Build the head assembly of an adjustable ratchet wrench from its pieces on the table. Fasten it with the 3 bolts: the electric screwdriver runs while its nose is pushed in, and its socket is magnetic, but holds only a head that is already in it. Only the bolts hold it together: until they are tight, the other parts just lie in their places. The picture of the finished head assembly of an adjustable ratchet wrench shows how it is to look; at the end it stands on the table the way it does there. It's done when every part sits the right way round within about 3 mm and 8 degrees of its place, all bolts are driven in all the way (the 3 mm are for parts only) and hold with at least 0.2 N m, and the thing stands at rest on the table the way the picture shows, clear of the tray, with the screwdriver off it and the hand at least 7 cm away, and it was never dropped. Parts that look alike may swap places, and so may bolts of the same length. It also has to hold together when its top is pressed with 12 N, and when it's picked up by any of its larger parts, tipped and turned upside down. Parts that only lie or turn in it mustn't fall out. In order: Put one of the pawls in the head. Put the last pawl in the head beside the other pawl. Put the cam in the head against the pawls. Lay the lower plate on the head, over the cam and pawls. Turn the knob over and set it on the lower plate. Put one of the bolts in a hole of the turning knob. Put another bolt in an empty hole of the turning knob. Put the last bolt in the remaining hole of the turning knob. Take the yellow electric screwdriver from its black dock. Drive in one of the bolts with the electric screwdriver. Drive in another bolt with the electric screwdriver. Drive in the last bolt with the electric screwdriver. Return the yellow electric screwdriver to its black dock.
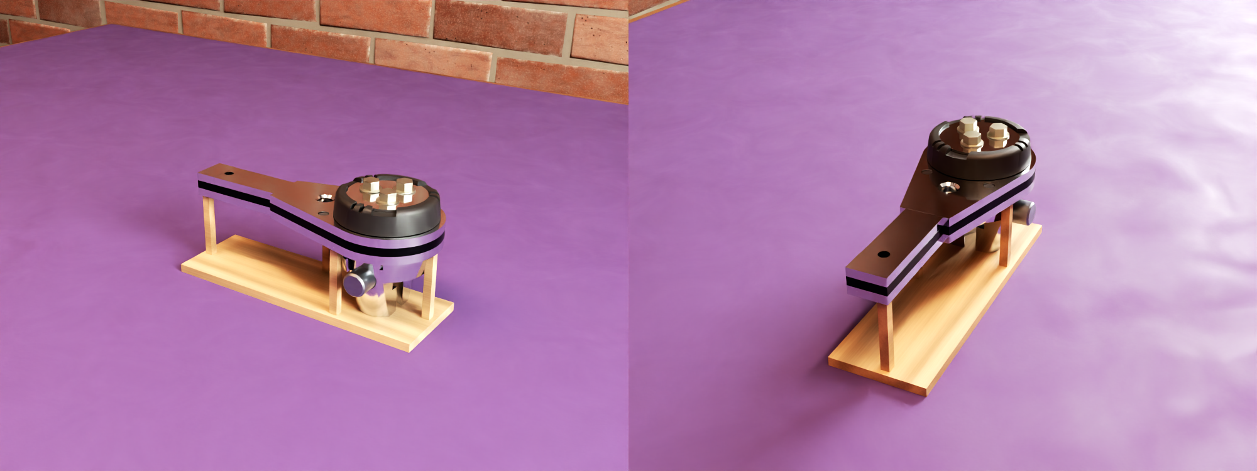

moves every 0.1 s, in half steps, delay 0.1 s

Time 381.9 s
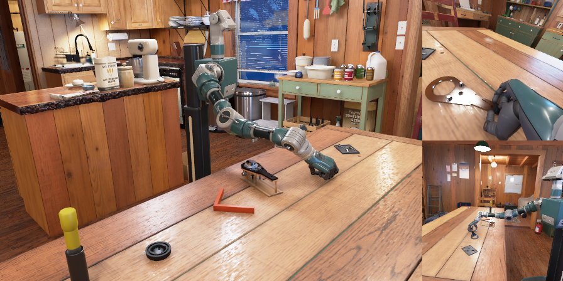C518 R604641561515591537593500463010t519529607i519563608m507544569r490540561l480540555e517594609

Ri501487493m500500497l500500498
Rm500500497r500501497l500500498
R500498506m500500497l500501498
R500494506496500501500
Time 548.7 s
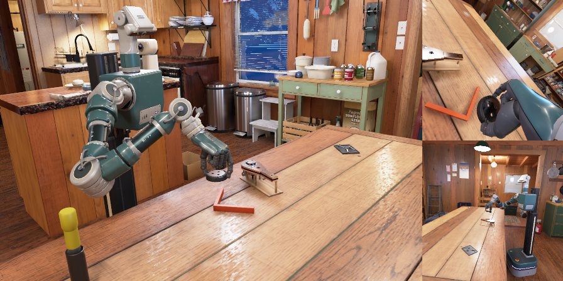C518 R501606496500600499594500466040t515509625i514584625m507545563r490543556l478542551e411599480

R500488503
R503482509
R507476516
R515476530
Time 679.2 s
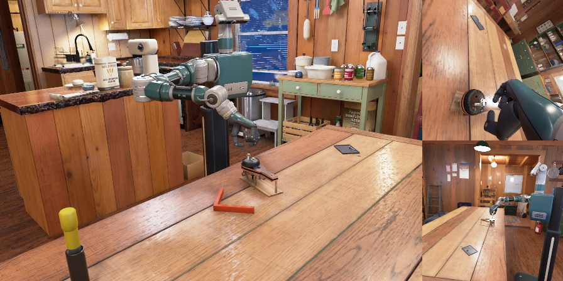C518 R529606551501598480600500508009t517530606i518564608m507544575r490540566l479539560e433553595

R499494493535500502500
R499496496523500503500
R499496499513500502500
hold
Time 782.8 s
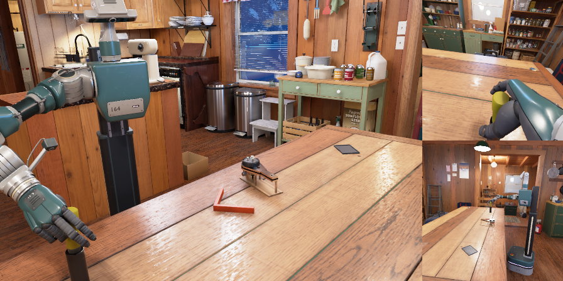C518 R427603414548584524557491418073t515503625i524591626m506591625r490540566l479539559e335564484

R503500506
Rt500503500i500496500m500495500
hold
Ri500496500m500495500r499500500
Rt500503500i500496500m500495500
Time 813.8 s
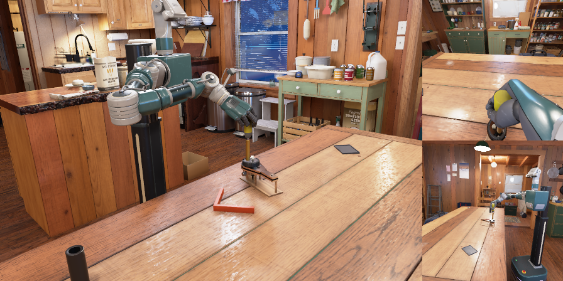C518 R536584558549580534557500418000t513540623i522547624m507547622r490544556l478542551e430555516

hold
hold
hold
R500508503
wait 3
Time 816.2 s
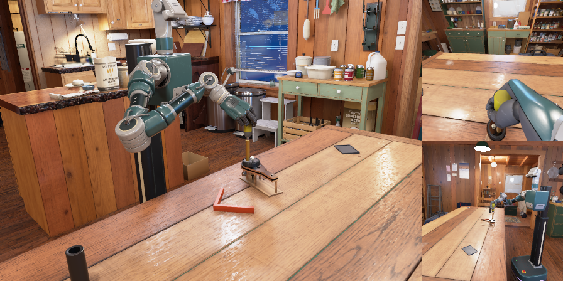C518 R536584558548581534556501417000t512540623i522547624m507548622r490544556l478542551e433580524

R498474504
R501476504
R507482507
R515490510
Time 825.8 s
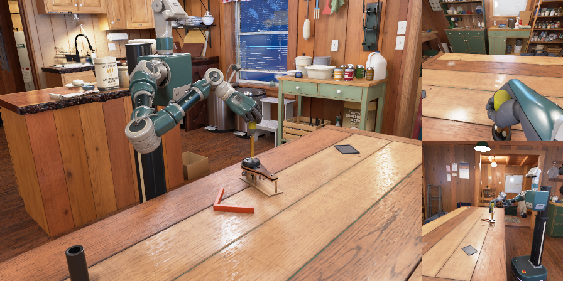C518 R540582560548581535556502417000t512540623i522547624m507548622r490544556l478542551e440581525

R499510501
R499512501
hold
R500508503
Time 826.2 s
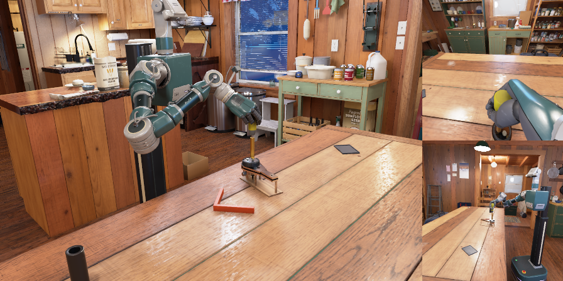C518 R540583560548580534556501417000t512540623i522547624m507548622r490544556l478542551e439582525

R500508503
hold
R500508503
hold
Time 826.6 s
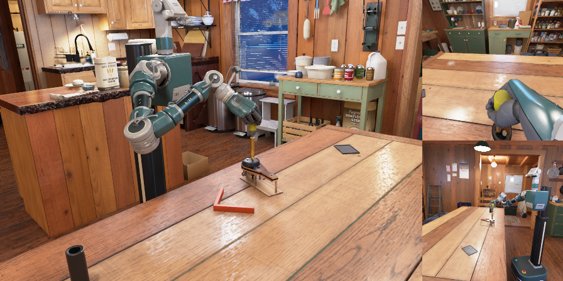C518 R540583560548581534556502417000t512540623i522547624m507548622r490544556l478542551e439582525

R500510503
hold
hold
hold
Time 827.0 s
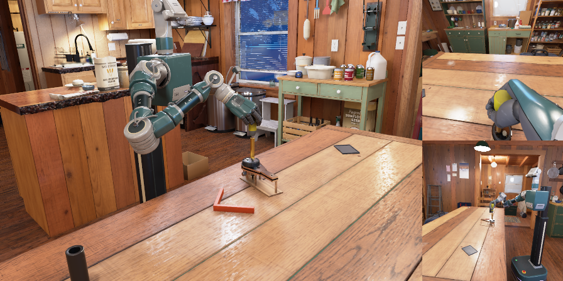C518 R540583560548581534556502417000t512540623i522547624m507548622r490544556l478542551e439582525

hold
R498508504
hold
R498510504
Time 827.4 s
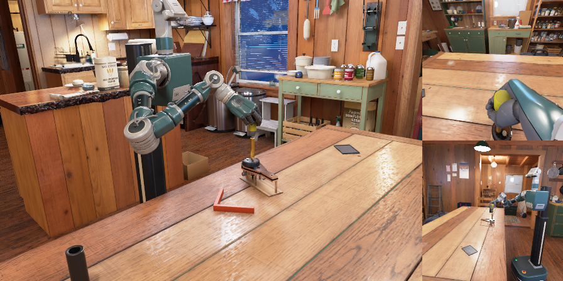C518 R540584560548581534556502417000t512540623i522547624m507548622r490544556l478542551e439582525

hold
hold
hold
R499508501
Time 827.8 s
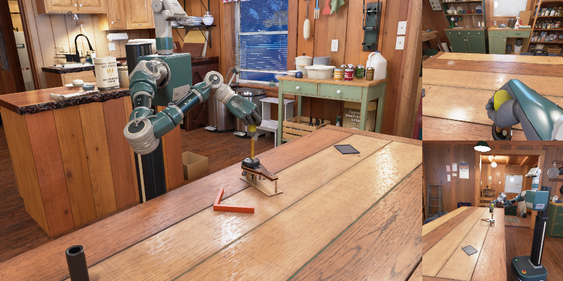C518 R540584560548581534556501417000t512540623i522547624m507548622r490544556l478542551e439582525

R499510501
hold
hold
hold
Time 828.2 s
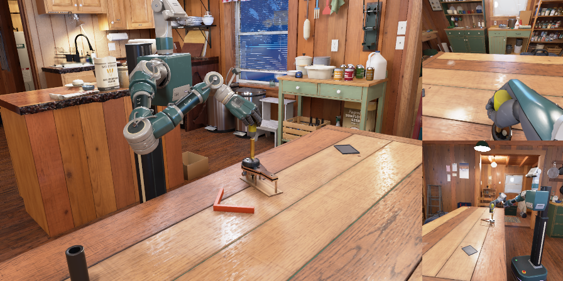C518 R540584560548581534556502417000t512540623i522547624m507548622r490544556l478542551e439582525

R498510504
hold
Rt498525489
hold
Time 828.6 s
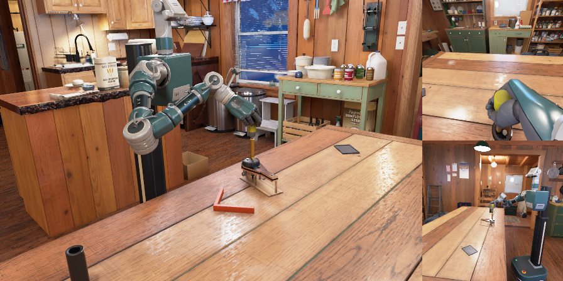C518 R540585560548581535557501418000t512540623i522547624m507548622r490544555l478542551e439582525

R500510503
hold
hold
hold
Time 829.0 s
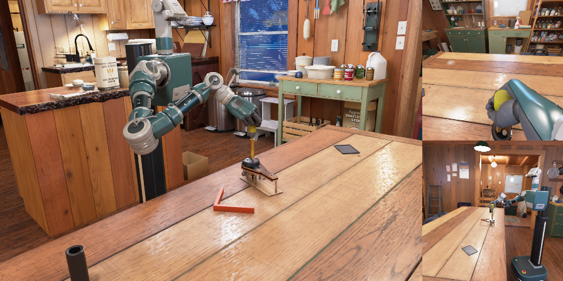C518 R540585560548581534556502417000t512540623i522547624m507548622r490544555l478542551e439582525

hold
R500510503
hold
hold
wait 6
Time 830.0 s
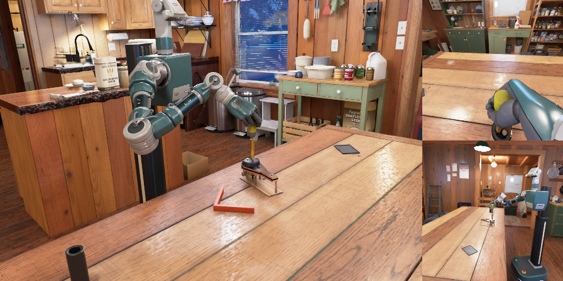C518 R540585560548581534556502417000t512540623i522547624m507548622r490544555l478542551e439582525

hold
Re535644610
hold
hold
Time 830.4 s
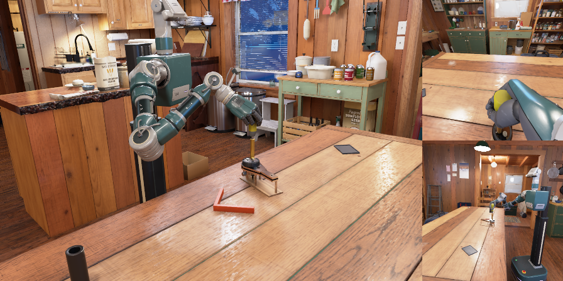C518 R540585561548581535557502418000t512539623i522547624m507548622r490544555l478542551e444598537

R496506501
R499504501
R500496503
R500490503
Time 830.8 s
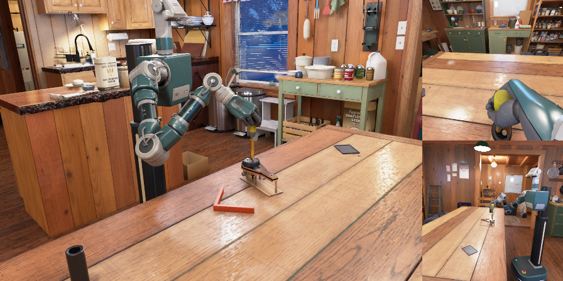C518 R540584560548581535556502417000t512540623i522547624m507548622r490544556l478542551e445599539

R498484504
R497478503
R496476498
R497482494
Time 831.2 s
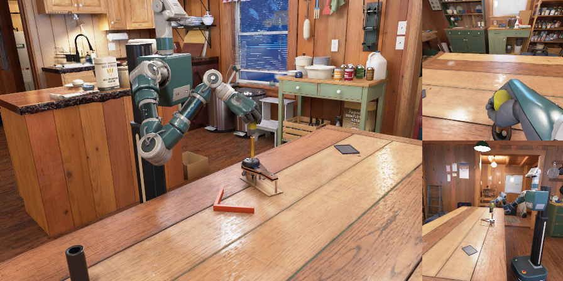C518 R540581560548580535556502417000t512540623i522547624m507548622r490544556l478542551e447598538

R499488487
R499492482
R500494483
R500496489
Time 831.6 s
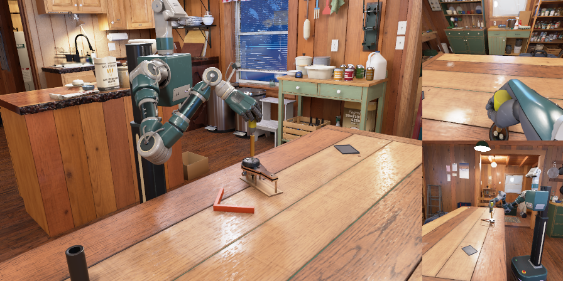C518 R540579556548581535556502417000t512540623i522547624m507548622r490544556l478542551e446597537

hold
hold
R500498503499500501500
hold
hold
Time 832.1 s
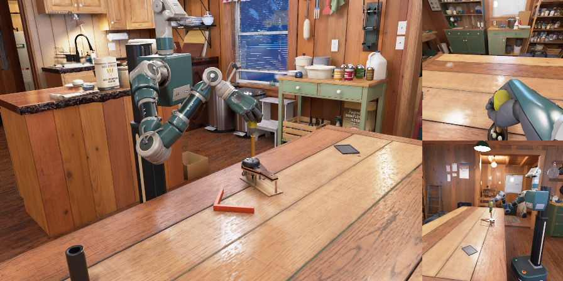C518 R540579555548581534556502417000t512540623i522547624m507548622r490544556l478542551e446597536

R497498503
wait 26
Rt498525489
hold
hold
hold
hold
hold
hold
hold
hold
Ri497486493
hold
Ri497487494
Rt499525489i497489495
hold
hold
hold
R500500503
R500502503500500500500
R500504503
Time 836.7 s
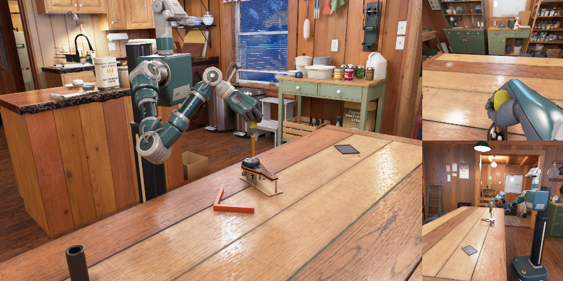C518 R540580555548581534556502417000t513540623i523547624m507548622r490544556l478542551e446597537

hold
hold
R498500504
Rt499525489i496488494
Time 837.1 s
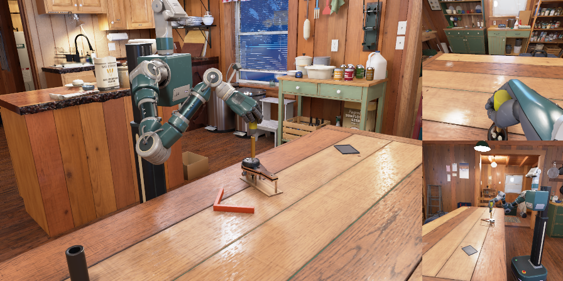C518 R540580555548581535556502417000t513540623i523547624m507548622r490544556l478542551e445597537

hold
R499496501
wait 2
Rt500525489
hold
Ri496488494
hold
Ri496489495
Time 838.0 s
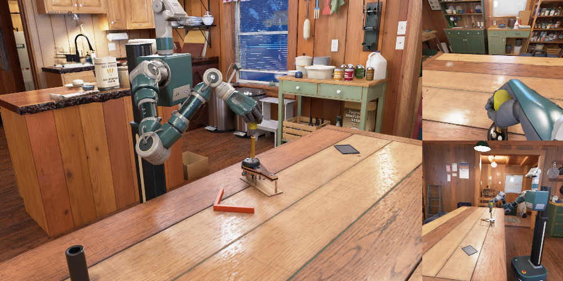C518 R540580555548581535556502417000t513540623i524545623m507548622r490544556l478542551e445597537

Ri496493497
hold
Ri495491496
Ri496487493
Ri496485492
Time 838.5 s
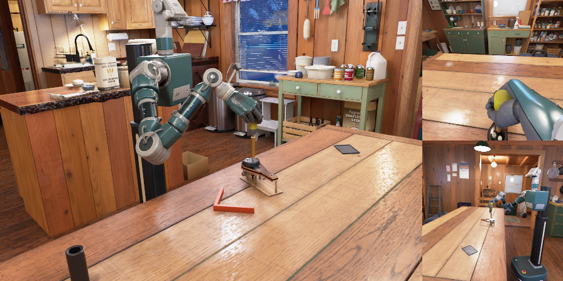C518 R540580555548581535556502417000t513540623i521548624m507548622r490544556l478542551e445597537

Ri497483491
Ri497487494
Ri497489495
hold
Ri496486493
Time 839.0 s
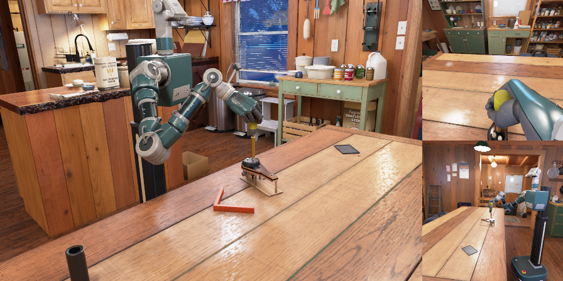C518 R540580555548581535556502417000t513540623i521547624m507548622r490544556l478542551e445597537

Ri497484491
Ri497484492
Ri496489495
Ri497490495
